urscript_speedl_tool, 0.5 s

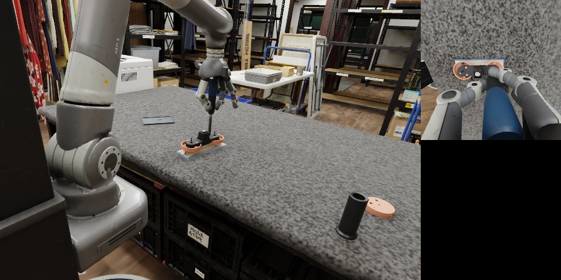R 23 259 929, 1 100 5, 77 -4 64, 19, tips 0 -18 173, 30 4 176, 0 25 176, -30 95 176. Base. Camera 427, 3 40 92, 100 -7 0

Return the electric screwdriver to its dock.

speedl(in_tool([-0.061, 0.000, 0.000, 0.02, 0.48, 0.01]), a=5)
rq_move(248)
set_thumb([0.000, 0.000, 0.000])
set_index([0.000, 0.000, 0.000])
set_middle([0.000, 0.000, 0.000])
set_ring([0.000, 0.000, 0.000])
set_base([0.000, 0.000, 0.000])
